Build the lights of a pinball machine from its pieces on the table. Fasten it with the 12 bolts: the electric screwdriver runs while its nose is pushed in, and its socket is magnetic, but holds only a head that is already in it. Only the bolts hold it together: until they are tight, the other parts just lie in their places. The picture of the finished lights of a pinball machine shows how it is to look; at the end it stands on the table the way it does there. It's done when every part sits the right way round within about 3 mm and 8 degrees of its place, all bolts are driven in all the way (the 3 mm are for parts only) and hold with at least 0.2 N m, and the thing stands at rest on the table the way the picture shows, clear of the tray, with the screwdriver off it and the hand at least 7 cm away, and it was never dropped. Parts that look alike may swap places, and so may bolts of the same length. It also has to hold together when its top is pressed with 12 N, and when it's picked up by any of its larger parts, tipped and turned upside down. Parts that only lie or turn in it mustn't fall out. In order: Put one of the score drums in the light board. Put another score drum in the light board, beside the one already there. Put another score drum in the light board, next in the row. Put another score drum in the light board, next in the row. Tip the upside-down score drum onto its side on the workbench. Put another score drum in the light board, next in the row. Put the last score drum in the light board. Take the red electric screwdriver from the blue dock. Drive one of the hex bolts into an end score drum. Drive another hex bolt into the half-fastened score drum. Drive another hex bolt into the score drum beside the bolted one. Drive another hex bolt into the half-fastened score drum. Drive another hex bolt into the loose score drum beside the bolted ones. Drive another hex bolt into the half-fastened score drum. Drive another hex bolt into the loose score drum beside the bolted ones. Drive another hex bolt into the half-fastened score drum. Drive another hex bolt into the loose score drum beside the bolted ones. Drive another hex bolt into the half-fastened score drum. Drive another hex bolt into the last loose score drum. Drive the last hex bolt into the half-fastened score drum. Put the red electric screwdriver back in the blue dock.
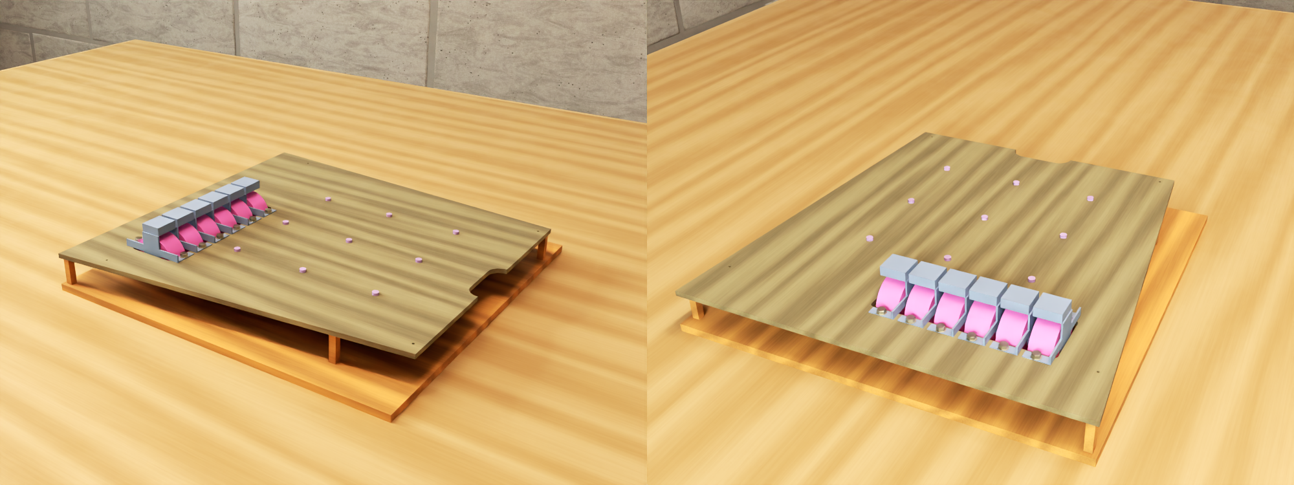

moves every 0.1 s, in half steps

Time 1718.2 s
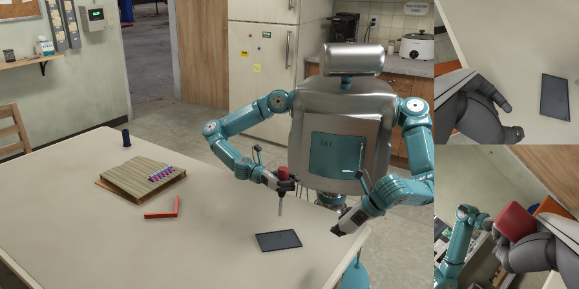C525 R565664518600500493493505400000t534565602i520539566m505539565e493660613 L588682484491568573566450555014t515474624i515432625m507456574e662662503

hold
hold
Rm501508492
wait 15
Re511520506
Re522538512
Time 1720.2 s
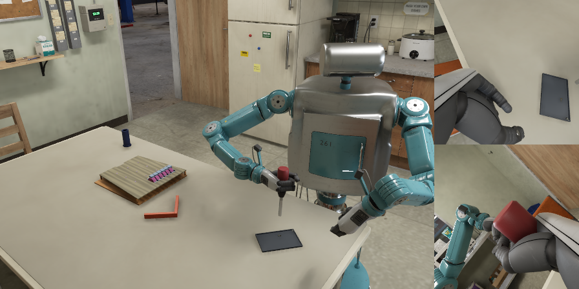C525 R565664518600500493493505400000t534565602i520539566m506539565e494661613 L588682484491568573566450555014t515474624i515432625m507456574e662662503

Re528542511
R500498500m499507491e530544511
Re536548508
Re542552507
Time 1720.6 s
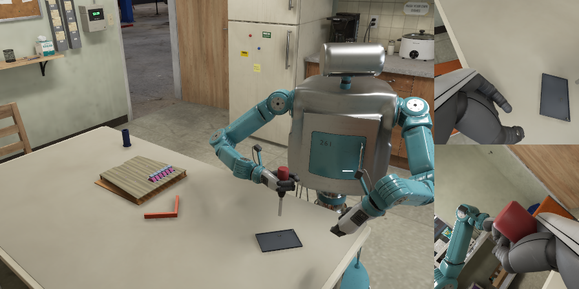C525 R565664518600500493493505400000t534565602i520539566m505539564e501672615 L588682484491568573566450555014t515474624i515432625m507456574e663662503

Rm500508492e539544505
hold
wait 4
Rm501508492
hold
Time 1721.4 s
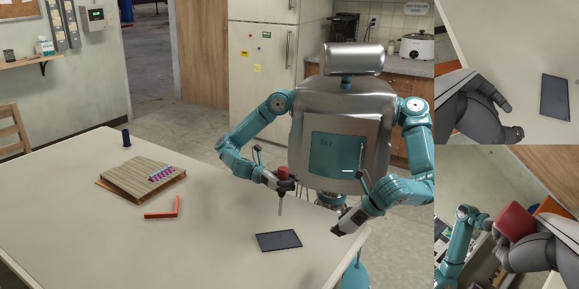C525 R565664518600500493493505400000t534565602i520539566m505539564e506677616 L588682484491568573566450555014t515474624i515432625m507456574e663662503

R502502502
R512514512500494502500
R524528524500488502500
R537544536500482502500
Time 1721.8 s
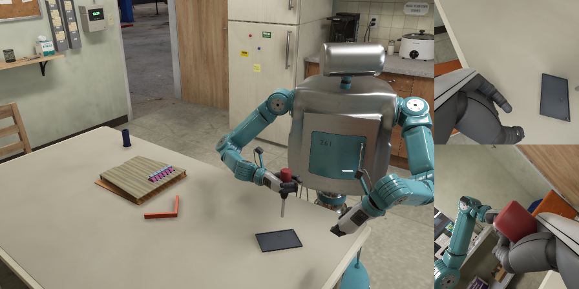C525 R569669522600501499499505400000t534565602i520539566m506539564e507679617 L588682484491568573566450555014t515474624i515432625m507456574e663662503

R542554544500478502500
R543558548500476500500
R538558546500476502500
R528554534500482502500m500508493
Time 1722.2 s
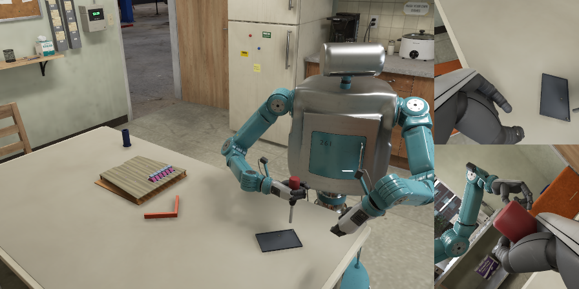C525 R578681532599501515515505401000t534565602i520539566m506539565e513683620 L588682484491568573566450555014t515474624i515432625m507456574e663662503

R517546519500490502500
R508532509
R503520504498498502500
R500512500
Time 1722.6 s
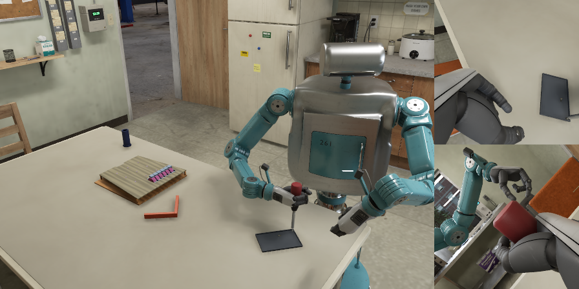C525 R579688534598501518518505402000t534565602i520539566m506539565e516686620 L588682484491568573566450555014t515474624i515432625m507456574e663662503

R500508500
hold
Rm499508492
hold
Ri502509492
hold
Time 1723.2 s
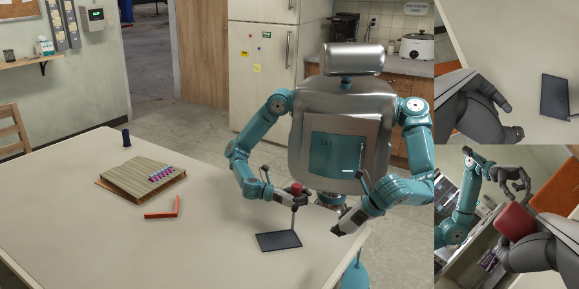C525 R579688534598501518518505402000t534565602i520539566m505539565e517686620 L588682484491568573566450555014t515474624i515432625m507456574e663662503

hold
hold
Ri501509492m501508492
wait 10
Ri501509492
Rm500508492
hold
hold
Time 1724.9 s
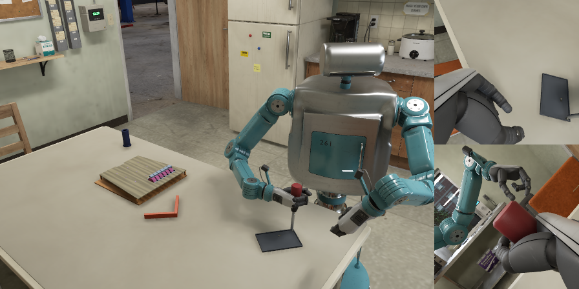C525 R579688534598501518518505402000t534565602i520539566m506539565e517686620 L588682484491568573566450555014t515474624i515432625m507456574e663662503

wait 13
Rm499508493
hold
hold
hold
hold
Rm501508493
R502502500500500500500
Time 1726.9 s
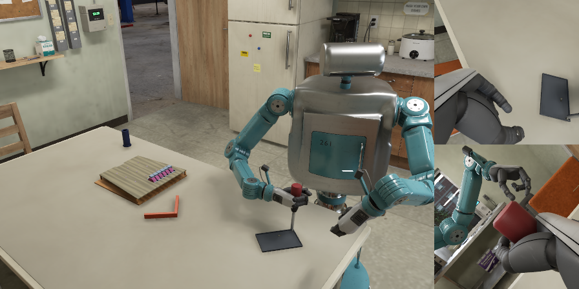C525 R579688534598501518518505402000t534565602i520539566m505539565e517686620 L588682484491568573566450555014t515474624i515432625m507456574e663662503

R502508502502500498500
R502510502
R500510500
R500508500
